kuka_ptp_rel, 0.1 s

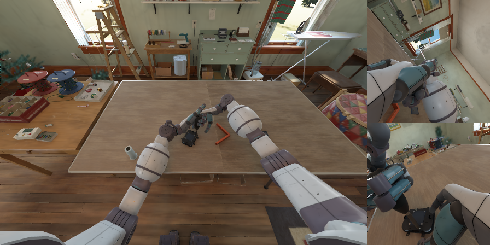R joints 54 24 -33 65 90 -90 -22, 667 -110 825, -67 32 -67, 53 84 -12, 46, tips 22 12 152, 21 103 153, 9 54 93. L joints 26 6 -20 94 98 -51 16, 598 -146 969, -34 -93 16, -94 35 3, 0, tips 87 -116 98, 31 -47 92, 7 -43 83. Torso joints 522. Base. Head 0 50. Camera 161 0 1492, 64 0 -77, 0 -100 0

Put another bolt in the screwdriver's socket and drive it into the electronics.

R: GRIP(45.5)
L: PTP_REL {A1 -0.09, A2 0.02, A3 -0.03, A4 0.16, A5 -0.06, A6 0.05, A7 0.07}
